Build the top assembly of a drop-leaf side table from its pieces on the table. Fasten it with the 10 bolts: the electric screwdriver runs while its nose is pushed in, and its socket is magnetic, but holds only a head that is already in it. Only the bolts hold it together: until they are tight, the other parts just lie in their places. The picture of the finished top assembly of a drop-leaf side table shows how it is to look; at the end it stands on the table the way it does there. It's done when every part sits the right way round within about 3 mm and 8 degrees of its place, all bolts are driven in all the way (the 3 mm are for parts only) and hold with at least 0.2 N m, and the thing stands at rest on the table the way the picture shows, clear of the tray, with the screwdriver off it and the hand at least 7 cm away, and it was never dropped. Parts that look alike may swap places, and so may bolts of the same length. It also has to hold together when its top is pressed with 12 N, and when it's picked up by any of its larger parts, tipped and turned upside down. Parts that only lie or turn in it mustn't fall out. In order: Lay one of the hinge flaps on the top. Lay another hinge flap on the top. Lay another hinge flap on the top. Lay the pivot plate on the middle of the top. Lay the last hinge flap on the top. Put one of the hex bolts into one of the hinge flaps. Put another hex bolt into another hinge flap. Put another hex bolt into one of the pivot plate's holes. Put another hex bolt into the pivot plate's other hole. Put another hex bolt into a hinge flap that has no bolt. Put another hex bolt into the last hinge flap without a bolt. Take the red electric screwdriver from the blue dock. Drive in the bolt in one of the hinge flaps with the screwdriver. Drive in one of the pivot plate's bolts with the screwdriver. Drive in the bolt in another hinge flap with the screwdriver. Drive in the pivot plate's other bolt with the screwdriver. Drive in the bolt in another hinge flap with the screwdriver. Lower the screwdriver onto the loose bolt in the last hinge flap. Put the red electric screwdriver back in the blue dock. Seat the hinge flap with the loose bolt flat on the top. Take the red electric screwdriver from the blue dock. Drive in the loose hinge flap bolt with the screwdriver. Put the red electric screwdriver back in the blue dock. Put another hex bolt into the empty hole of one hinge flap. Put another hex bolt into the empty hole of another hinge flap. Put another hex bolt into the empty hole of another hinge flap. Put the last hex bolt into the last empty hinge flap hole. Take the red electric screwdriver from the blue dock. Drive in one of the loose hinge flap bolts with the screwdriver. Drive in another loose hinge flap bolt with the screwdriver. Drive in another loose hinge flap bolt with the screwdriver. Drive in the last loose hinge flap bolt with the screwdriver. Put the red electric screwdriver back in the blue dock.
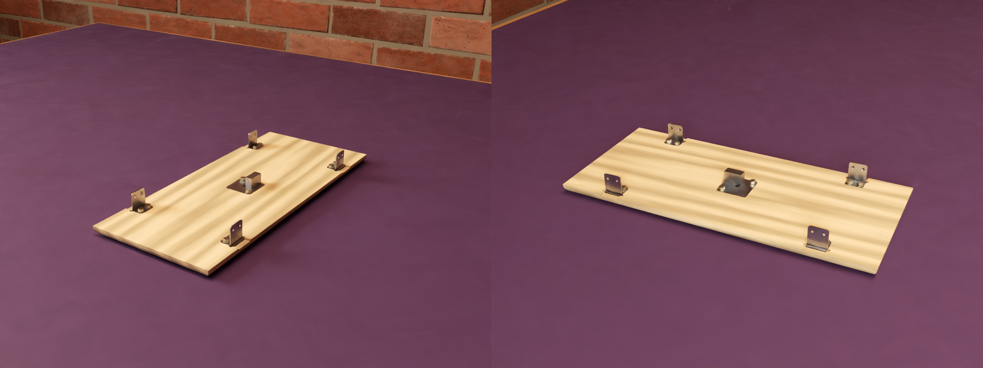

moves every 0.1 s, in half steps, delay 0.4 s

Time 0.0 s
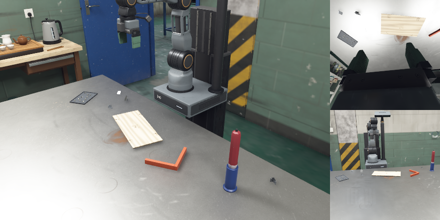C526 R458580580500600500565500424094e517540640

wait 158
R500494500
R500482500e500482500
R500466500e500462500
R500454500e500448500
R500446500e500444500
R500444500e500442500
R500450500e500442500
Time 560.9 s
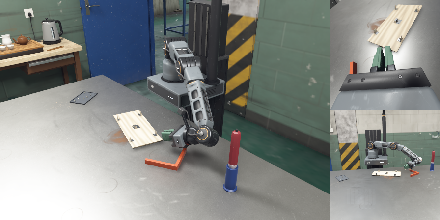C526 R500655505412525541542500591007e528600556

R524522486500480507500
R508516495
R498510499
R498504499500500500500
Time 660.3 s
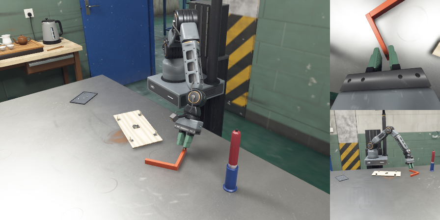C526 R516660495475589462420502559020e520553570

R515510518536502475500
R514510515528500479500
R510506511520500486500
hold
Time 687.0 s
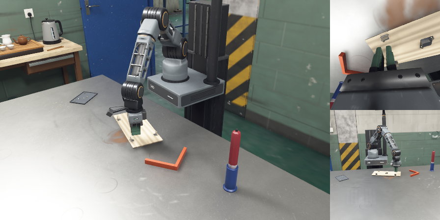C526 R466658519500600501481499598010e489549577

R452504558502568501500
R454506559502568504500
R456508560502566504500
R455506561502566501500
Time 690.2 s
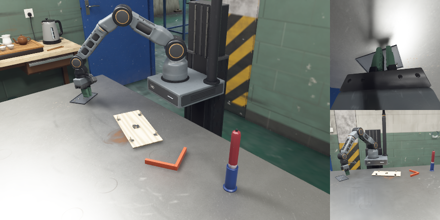C526 R389662620513599491447500415010e446555628

R483498520500522500500
R492500509500510500500
hold
hold
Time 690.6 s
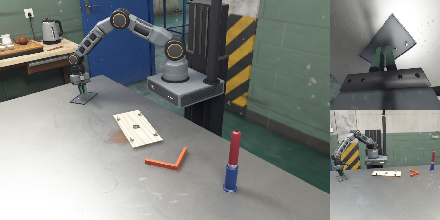C526 R380662632509599486415500447010e442562636

hold
hold
hold
hold
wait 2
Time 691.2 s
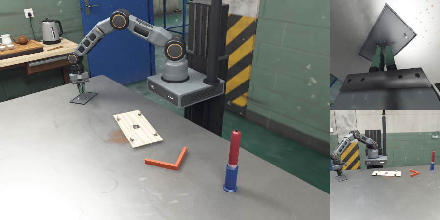C526 R379662633508599486413500450010e442562637

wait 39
R502500492500502500500
R507504481500506500500
R513510470500510500500
R518518462500512500500
R518522469500510500500
R512522484500506500500
R504516498
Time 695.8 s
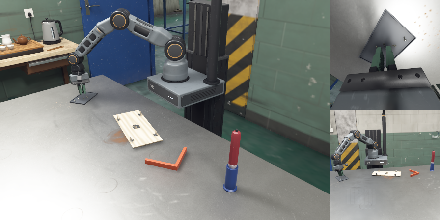C526 R381664629508599485411500454010e442561635

R503512499
hold
hold
hold
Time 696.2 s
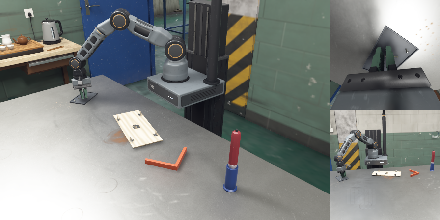C526 R383668625507599485409500458010e442562633

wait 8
R498502499
R497504501
R497502501
R497500501
hold
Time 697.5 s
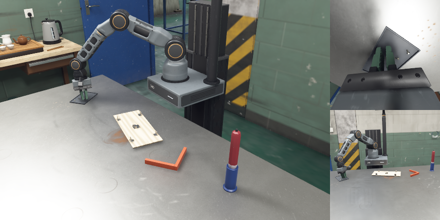C526 R383669625507599485409500458010e442562633

hold
R500500500500500500497
hold
hold
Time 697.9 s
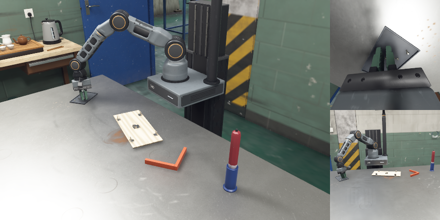C526 R383669625507599485409500458010e442563633

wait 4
R500500500500500500496
hold
hold
R500500500500500500509
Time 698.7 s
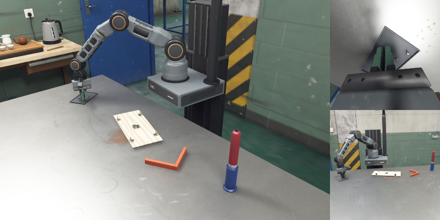C526 R383669625507599485409500458006e442563633

hold
hold
hold
hold
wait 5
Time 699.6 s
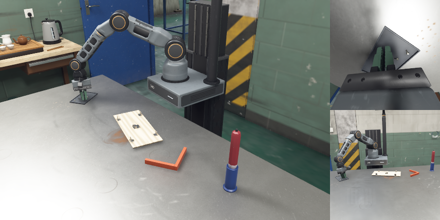C526 R383669625507599485409500458006e442563633

hold
R500494500
R500486500
R502470497500496500500
R509452489498490499500
R531452474493474496500
R560470454489456491500
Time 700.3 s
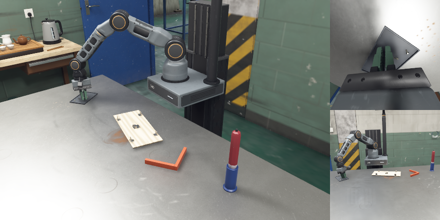C526 R383668625507599485409500458007e442563633

R575486440487442487500
R579492437485438486500
R577494436486438485500
R576494433490436482500
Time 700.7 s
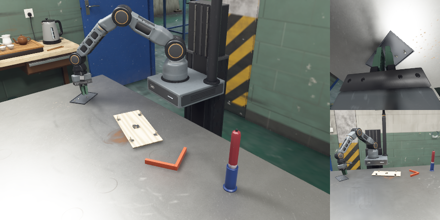C526 R390659619513598482419500442007e447555631

R576496433492436482500
R577498436493436480500
R578500439496436479500
R579500440498438480500
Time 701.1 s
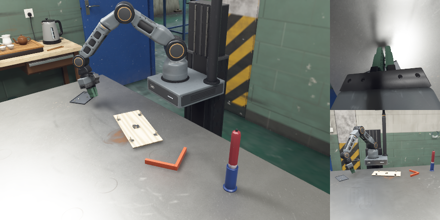C526 R404658608529594482448500414007e449552626

R578498439500438479500
R571496438502438480500
R570494437505438480500
R571490438507438481500
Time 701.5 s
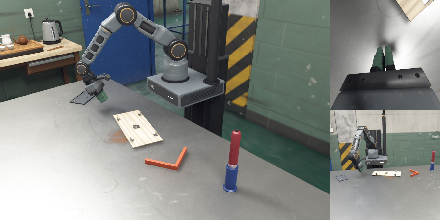C526 R423657592549587500500500400007e452552612

R572490440510438483500
R569492441511438485500
R567496442513438487500
R564498442514438488500
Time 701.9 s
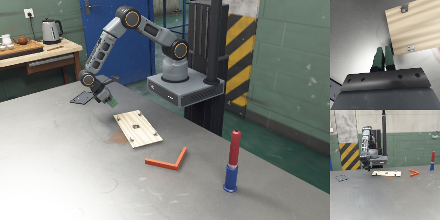C526 R438655579555579528546500411007e458554597

R565498441516438489500
R568498440518438490500
R568498440518438492500
R564494438517438494500
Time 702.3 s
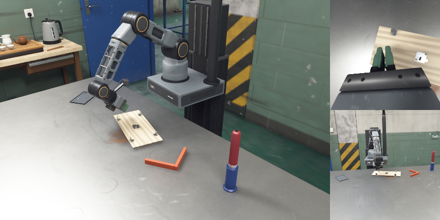C526 R452654566542569559581501442007e469558581

R561490436518438497500
R558490437519438499500
R559492435519438504500
R560494433518438506500
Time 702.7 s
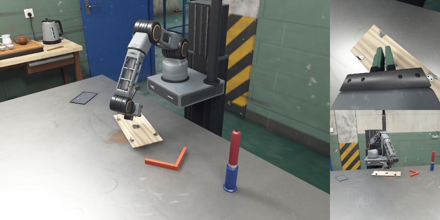C526 R467653553512558581599500485007e484565568

R557496434518438506500
R557498434517438507500
R558498432516438512500
R559496431515438514500
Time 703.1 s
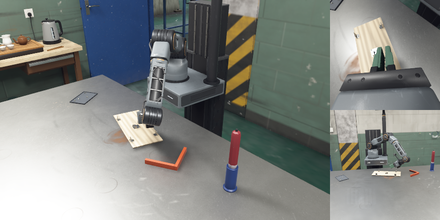C526 R479651538471546584595501532007e502573560

R560496429512438514500
R563494428510436515500
R563494428509436517500
R561492427506436517500
